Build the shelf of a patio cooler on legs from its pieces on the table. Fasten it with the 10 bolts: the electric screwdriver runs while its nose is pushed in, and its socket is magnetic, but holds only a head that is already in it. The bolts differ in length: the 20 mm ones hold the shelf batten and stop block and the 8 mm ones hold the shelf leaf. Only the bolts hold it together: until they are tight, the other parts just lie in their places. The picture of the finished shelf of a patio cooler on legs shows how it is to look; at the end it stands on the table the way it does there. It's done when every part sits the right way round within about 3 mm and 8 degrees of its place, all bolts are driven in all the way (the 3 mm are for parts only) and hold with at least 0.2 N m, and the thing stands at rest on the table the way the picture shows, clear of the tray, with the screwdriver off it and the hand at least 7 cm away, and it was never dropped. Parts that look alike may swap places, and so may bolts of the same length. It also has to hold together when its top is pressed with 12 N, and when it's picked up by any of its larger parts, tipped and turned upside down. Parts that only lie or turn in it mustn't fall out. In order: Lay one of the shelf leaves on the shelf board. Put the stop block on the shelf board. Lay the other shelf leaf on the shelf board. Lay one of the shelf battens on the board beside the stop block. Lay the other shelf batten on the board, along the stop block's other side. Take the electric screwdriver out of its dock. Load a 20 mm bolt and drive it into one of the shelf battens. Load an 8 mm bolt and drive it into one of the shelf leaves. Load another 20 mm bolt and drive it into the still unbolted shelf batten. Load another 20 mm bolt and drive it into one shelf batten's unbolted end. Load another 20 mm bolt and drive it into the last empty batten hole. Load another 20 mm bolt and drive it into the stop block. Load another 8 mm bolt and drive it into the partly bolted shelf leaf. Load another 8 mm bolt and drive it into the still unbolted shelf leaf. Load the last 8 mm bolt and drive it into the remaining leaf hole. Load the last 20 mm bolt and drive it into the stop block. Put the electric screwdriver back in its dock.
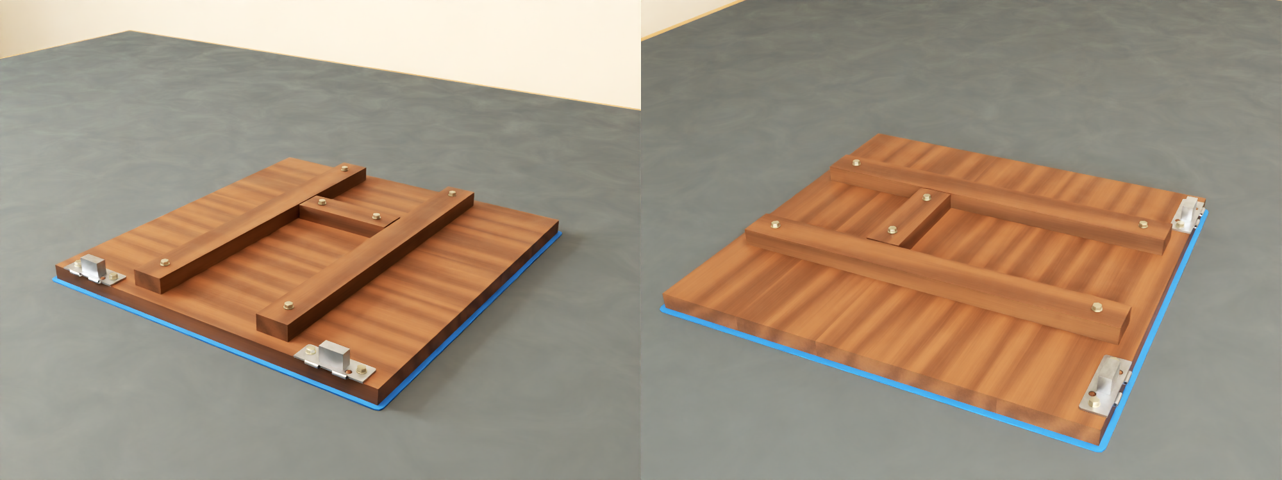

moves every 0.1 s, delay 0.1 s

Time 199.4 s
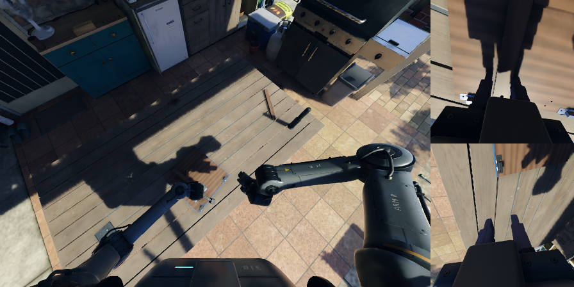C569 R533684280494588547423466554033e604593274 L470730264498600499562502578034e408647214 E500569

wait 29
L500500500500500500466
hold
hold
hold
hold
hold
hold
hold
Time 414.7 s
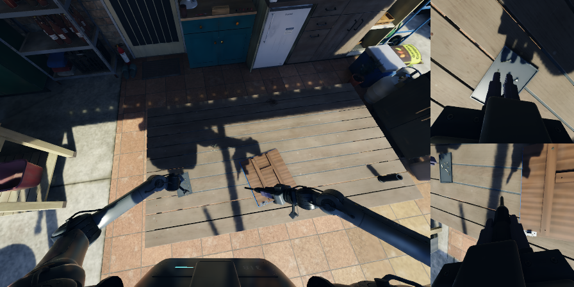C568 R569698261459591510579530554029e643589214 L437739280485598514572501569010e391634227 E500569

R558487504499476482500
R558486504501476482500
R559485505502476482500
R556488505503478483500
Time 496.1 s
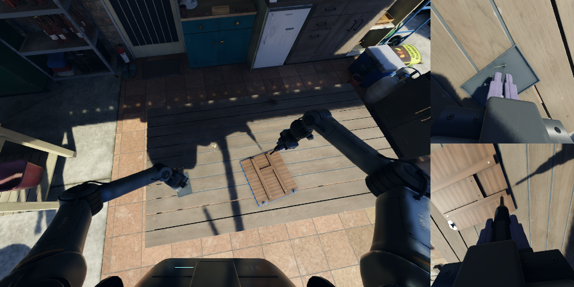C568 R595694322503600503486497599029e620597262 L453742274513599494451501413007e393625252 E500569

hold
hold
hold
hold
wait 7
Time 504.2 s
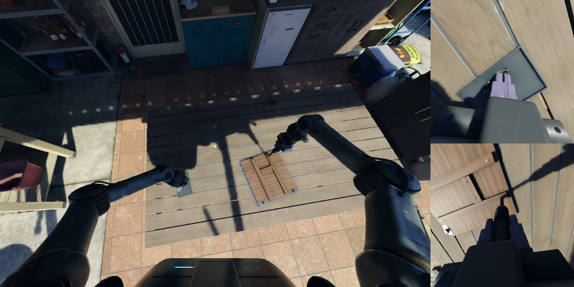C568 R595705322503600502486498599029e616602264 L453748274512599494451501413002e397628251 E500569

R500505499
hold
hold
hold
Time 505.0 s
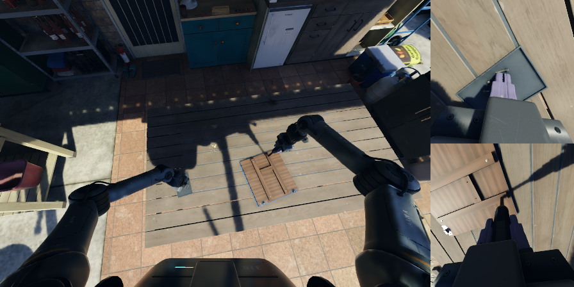C568 R595705322503600502486498599029e616602264 L453748274512599494451501413002e397628251 E500569

hold
R500504499
R500505499
hold
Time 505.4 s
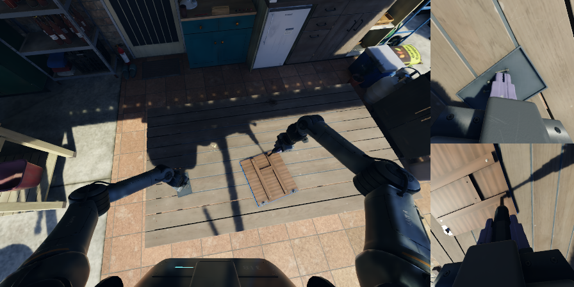C568 R595705322503600502486498599029e616602264 L453748274513599494451501413002e397628251 E500569

hold
hold
R500505499
hold
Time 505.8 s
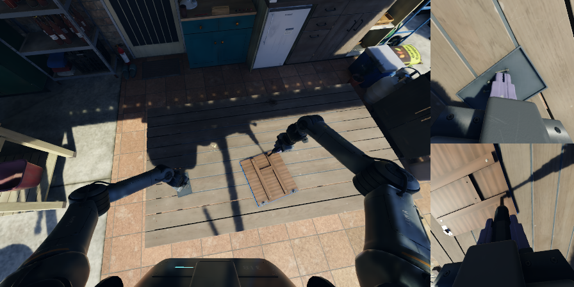C568 R595706322503600502486498599029e616602264 L453748274512599494451501413002e397628251 E500569

hold
hold
R500505499
hold
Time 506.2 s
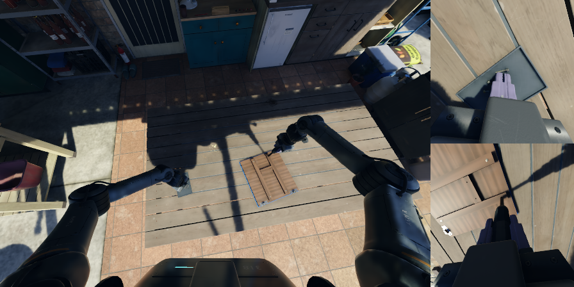C568 R595706322503600502486498599029e616602264 L453748274512599494451501413002e397628251 E500569

hold
hold
R500505499
hold
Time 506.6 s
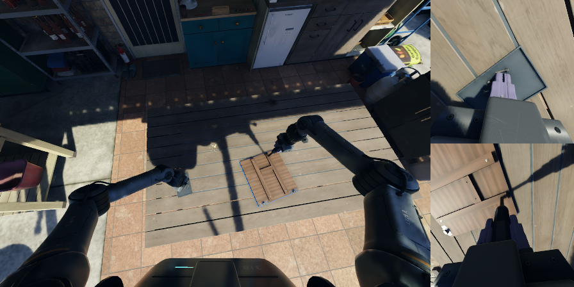C568 R595706322503600502486498599029e616602264 L453748274512599494451501413002e397628251 E500569

hold
hold
R500505499
hold
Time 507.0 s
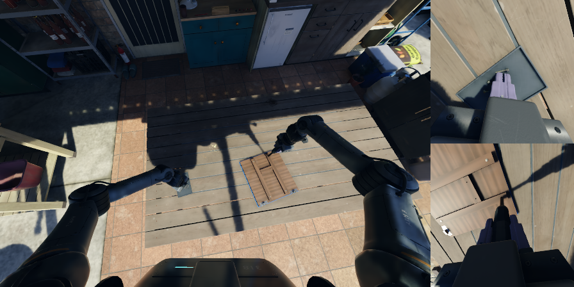C568 R595706322503600502486498599029e615602264 L453748274512599494451501413002e397628251 E500569

hold
hold
hold
hold
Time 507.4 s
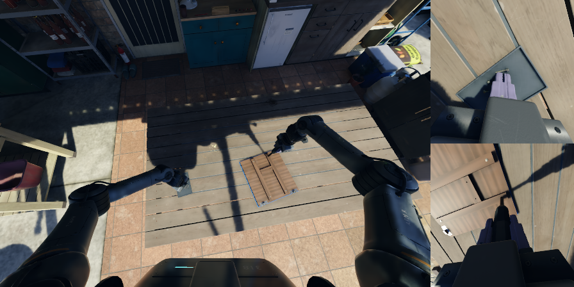C568 R595706322503600502484498599029e615603264 L453748274512599494451501413002e397628251 E500569

hold
R500504499501501500500
hold
hold
hold
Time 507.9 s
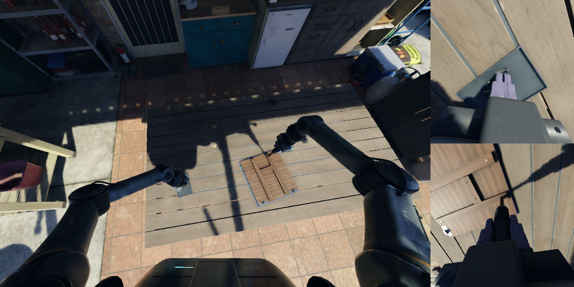C568 R595706322503600503486498599029e616603264 L453748274512599494451501413002e397628251 E500569

hold
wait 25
R500497499 L499494499
R500486498 L500483500
R493479499504503504500 L504478506500492501500
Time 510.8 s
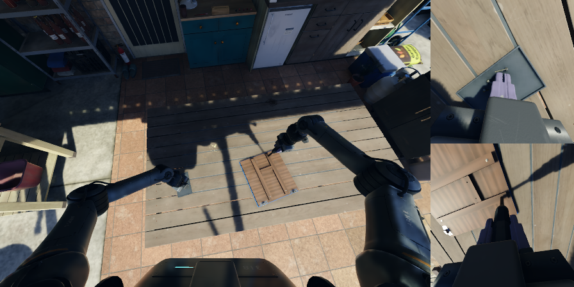C568 R595704321503600503486497599029e617601263 L453745274513599494451501413002e395626251 E500569

R481474502509507511500 L510480511498480503500
R468480499513510516500 L516485514497472505500
R457492492517512519500 L518490517496469505500
R451500484518513519500 L517494517495468504500
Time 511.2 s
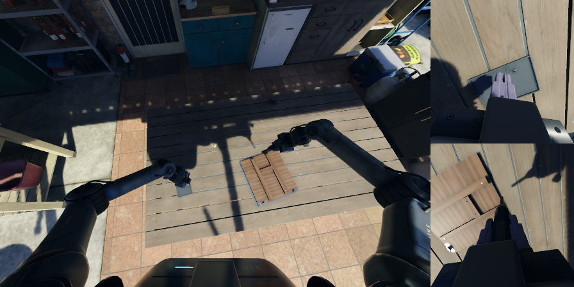C568 R582697320484596523503477597029e628600249 L459738281509599494488495401002e398628253 E500569

R451503478518512517500 L517495517495467504500
R453504475516510514500 L518495517495467504500
R456504471515509512500 L519496516494467503500
R457505469514508511500e501514475 L519496516494467502500
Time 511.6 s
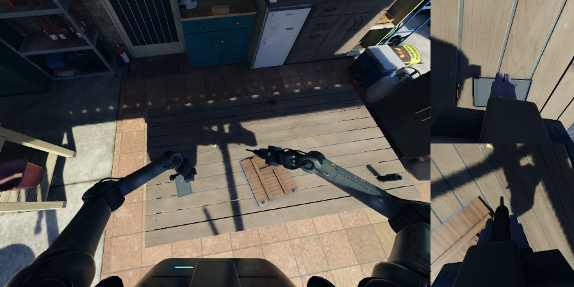C568 R561699310470582549525457587029e633605234 L467736289507599490538488408002e409632255 E500569

R459507467513508510500 L518495515494467501500
R461508467513508509500 L518495516494468500500
R462509466512507507500 L518496516494468499500
R463510465511506506500 L519495517494467499500
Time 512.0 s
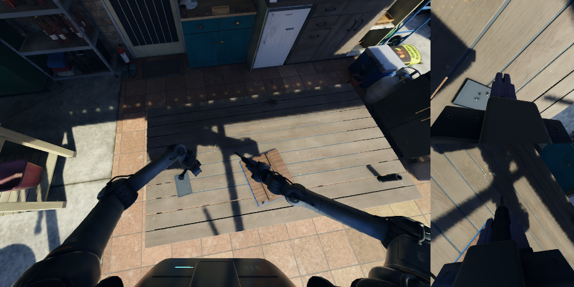C568 R543703296468567567541446574029e629616224 L474734297514598485577480439002e418634257 E500569

R464510465511506506500 L519495518494467498500
R463510463511506505500 L520494519495467497500
R511497511497498498500 L494502494502510501500
hold
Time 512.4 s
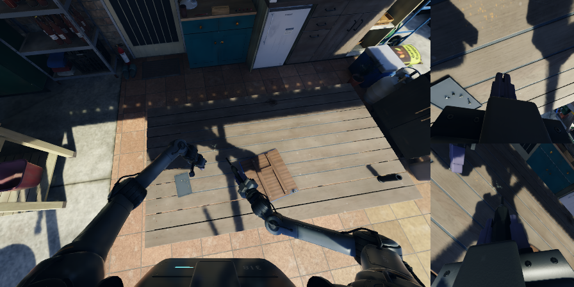C568 R533707286468560573547443568029e622625219 L477733299518597484589478461002e422635257 E500569

hold
L498499498
hold
R501498502
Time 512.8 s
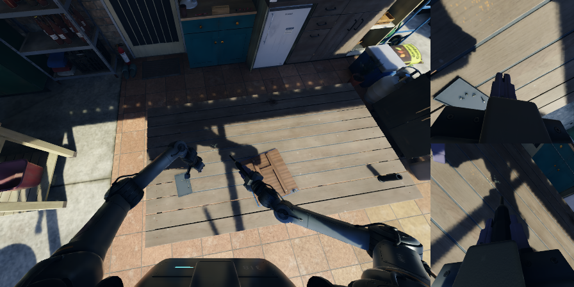C569 R538705291468562571545444570029e625621221 L476733299516598485586478454002e420634257 E500569

hold
hold
hold
R499500499 L501500501500499500500
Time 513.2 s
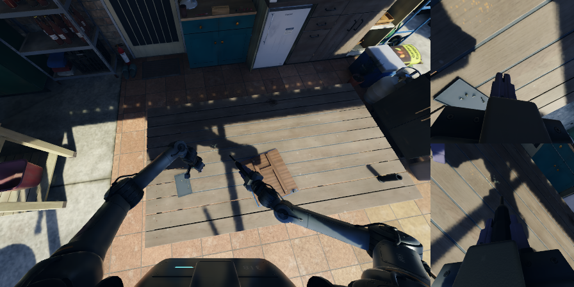C568 R538704291468562571544444570029e625621221 L477733299516598485586478454002e421634257 E500569

R494501493502501501500 L503499503499494499500
R487503486504502502500 L506498506498488499500
R478506477506503503500 L510497509497482498500
R473507472508504504500 L514496513496477497500
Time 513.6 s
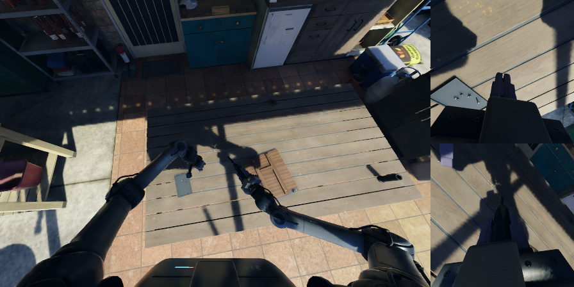C568 R532706285468558575548441565029e620627217 L479732302521597485592476470002e422635257 E500569

R469508468508505504500 L514496515496473497500
R467508467508505504500 L515495516497471497500
R468508467509505504500e461526478 L516495516497471496500
R470508468509504504500 L516495516497472495500
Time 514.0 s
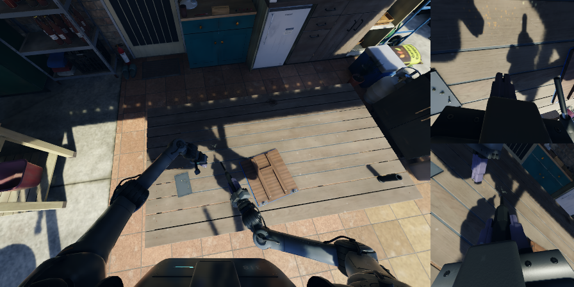C568 R520710273471547583555437555029e609637209 L484731308529595490596471507002e425636256 E500569

R472509476508504503500 L515496515498474495500
R474511485507504502500 L514497514499477496500
R482509500504502502500 L510503509500485498500
R491506511 L508508505500493499500
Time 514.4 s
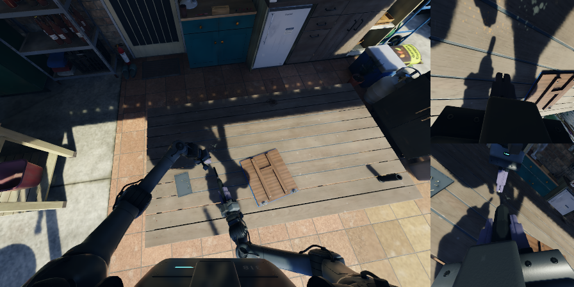C568 R507715265474536590561434544029e589646200 L490730313537593500584466543002e428640251 E500569

R499502511 L506506502500497499500
R500500503 L502502501
hold
R500500500501500500500
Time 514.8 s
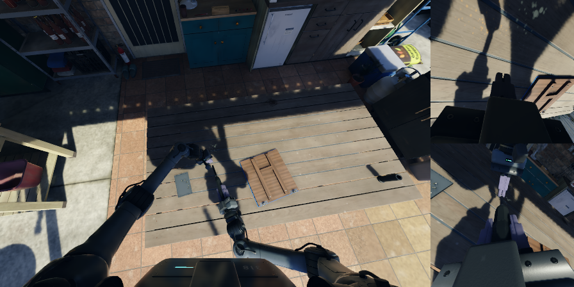C568 R507716267474536590561434544029e589647202 L491732314538592501582466546002e429640251 E500569

R500499501
hold
hold
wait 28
L501497496
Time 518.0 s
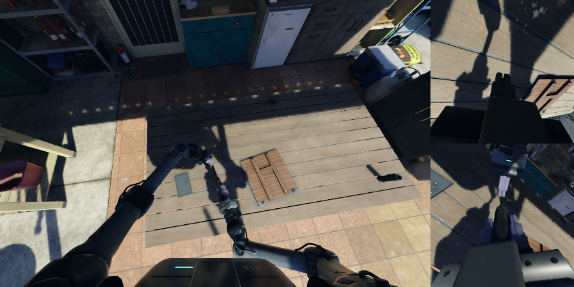C568 R507716267474536590561434544029e588647202 L491732314538592501582466545002e429640251 E500569

L502493491
L502494490
L503496493
L502497496
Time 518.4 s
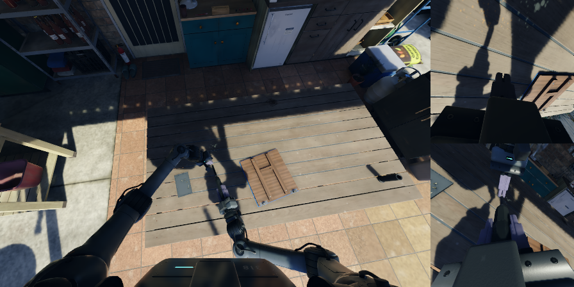C568 R507716267474536590561434544029e588647202 L492729310538592501582466545002e427641247 E500569

L501498498
hold
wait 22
L500499500
hold
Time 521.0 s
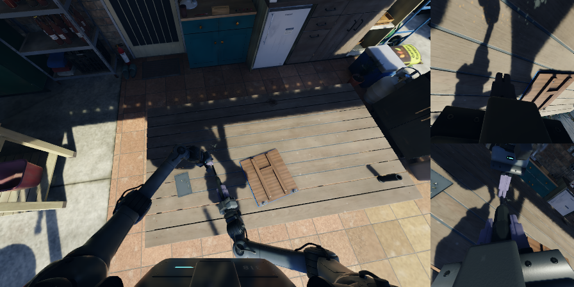C568 R507716267474536590561434544029e588647202 L492729310538592501582466545002e427642247 E500569

hold
L500499498
L501498497
L501499496
